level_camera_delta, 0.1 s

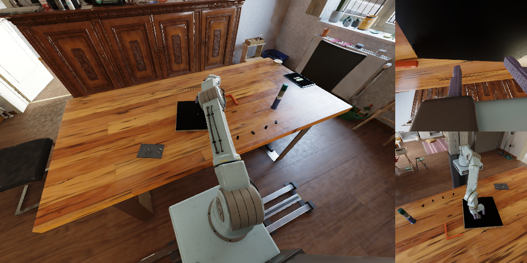R 58 664 875, -20 91 36, -88 -1 -47, 72. Base. Camera 744, 0 77 64, 100 0 0

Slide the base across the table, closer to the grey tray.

R491503522512514505500
